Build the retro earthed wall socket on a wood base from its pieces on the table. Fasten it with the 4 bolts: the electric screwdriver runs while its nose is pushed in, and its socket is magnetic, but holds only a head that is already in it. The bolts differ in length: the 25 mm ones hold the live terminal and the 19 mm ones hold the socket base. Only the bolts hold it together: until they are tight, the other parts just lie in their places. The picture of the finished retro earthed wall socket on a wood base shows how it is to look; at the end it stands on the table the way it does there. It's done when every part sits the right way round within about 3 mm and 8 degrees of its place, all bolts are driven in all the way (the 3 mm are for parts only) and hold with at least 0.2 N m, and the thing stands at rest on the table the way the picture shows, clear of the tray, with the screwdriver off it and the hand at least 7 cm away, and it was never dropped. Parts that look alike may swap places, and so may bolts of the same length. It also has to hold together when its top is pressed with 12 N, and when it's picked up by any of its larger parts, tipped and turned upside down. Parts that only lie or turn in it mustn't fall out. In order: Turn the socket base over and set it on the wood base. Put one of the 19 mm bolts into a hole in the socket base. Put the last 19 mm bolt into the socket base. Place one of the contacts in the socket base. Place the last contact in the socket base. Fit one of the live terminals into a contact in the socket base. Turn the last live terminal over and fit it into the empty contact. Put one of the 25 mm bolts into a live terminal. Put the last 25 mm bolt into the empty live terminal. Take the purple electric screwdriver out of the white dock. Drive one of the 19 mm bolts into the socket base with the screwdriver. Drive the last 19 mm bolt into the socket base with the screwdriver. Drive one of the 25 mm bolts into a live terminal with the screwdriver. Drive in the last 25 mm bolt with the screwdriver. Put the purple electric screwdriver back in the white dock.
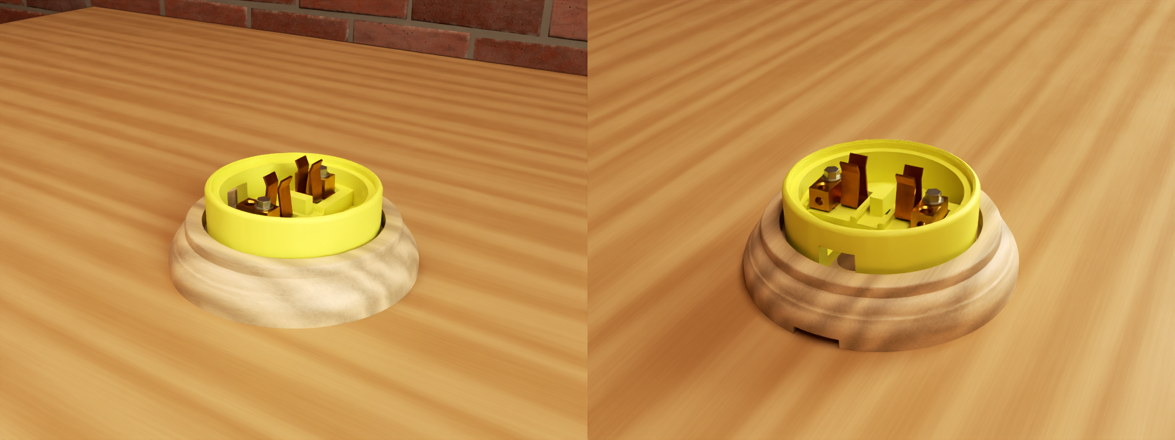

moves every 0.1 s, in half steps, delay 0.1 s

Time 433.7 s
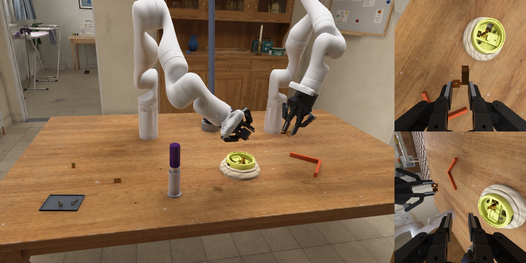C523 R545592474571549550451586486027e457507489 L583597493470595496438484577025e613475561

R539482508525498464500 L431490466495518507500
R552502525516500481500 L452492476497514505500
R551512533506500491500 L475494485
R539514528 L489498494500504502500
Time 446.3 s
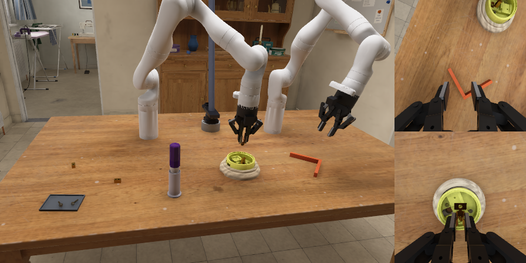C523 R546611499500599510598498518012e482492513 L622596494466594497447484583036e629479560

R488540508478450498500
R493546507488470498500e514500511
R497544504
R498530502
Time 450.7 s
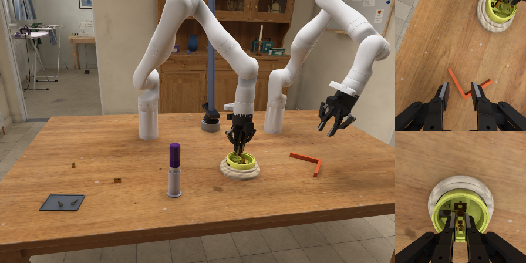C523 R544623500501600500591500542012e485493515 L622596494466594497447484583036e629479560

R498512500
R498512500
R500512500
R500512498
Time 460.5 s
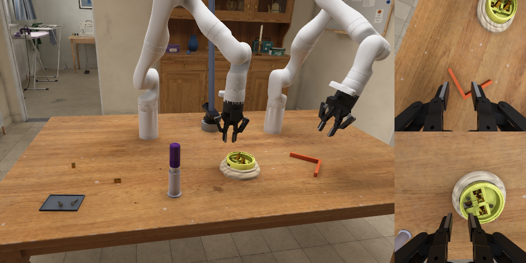C523 R526607495497600500599503488024e473482523 L622596494466594497447484583036e629479560

R407468473501580504500
R406476471501580506500
R406482469499580506506
R406486469499580504504
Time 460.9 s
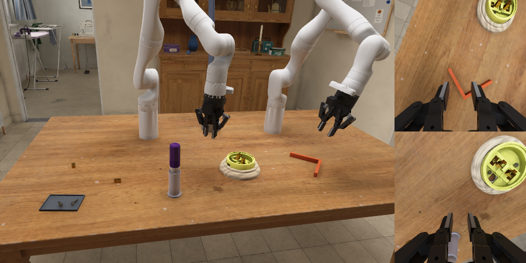C523 R506602488495600502576505435025e464477529 L622596494466594497447484583036e629479560

R408488471499580504500
R408492471499580504500
R408494469497578504500
R408496469497578504503
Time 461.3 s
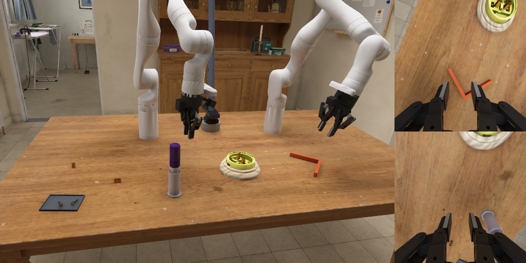C523 R489600483495600504534506406029e458475533 L622596494466594497447484583036e629479560

R410498472497580504500e488494510
R409502474498580502504
R411504474496580501500
R409508476495580503500
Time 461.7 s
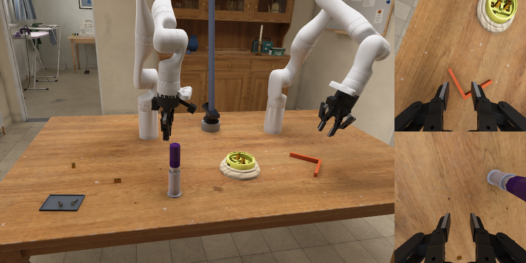C523 R470600478496600505475504403033e455474534 L622596494466594496447484583036e629479560

R413512476496578501500
R411516476496580501503
R411522476496580501500
R413526475496578501500
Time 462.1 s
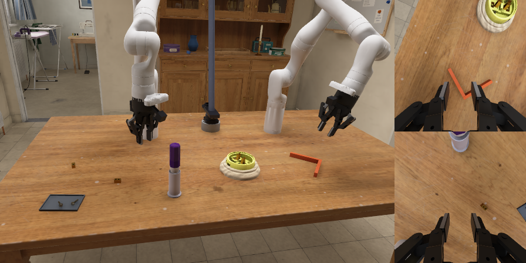C523 R451603473498600504425501433036e452475531 L622596494466594496447484583036e629479560

R414536473496578501500
R418544473494574499500
R433554480496560499500
R452558486496540499505
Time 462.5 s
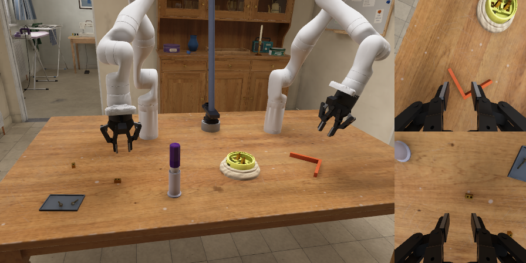C523 R434614467500600502401501483036e449479521 L622596494466594496447484583036e629479560

R477552493498520502500
R490534498
R504516501
R502504500498498500497
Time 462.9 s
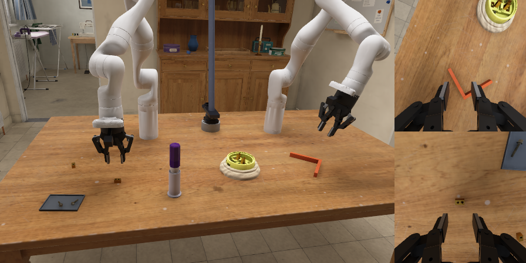C523 R431620467500600501401500489041e448482516 L622596494466594497447484583036e629479560

hold
R500500500500500500500
hold
R500500498
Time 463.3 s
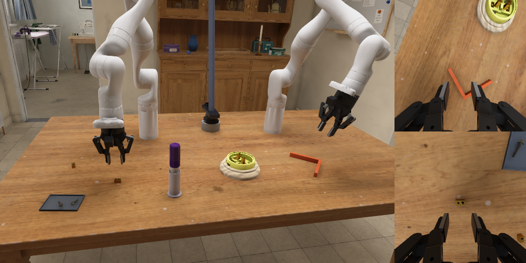C523 R432621467500600501401500489037e448482516 L622596494466594497447484583036e629479560

hold
hold
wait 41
R500508500
R501522496
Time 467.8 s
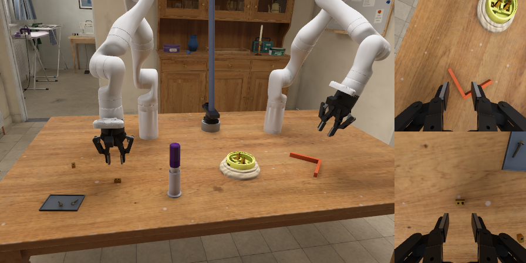C523 R432622466500600501401500489037e448482515 L622596494466594497447484583036e629479560

R501542496500500500503e506520469
R499556494
R501560496
R503548496
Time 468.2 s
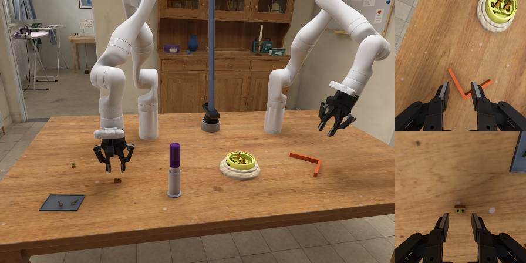C523 R432632465500600501401500489037e449488507 L622596494466594497447484583036e629479560

R502534498498502502503
R502522500498502502503
R502514500500500500496
R500510498
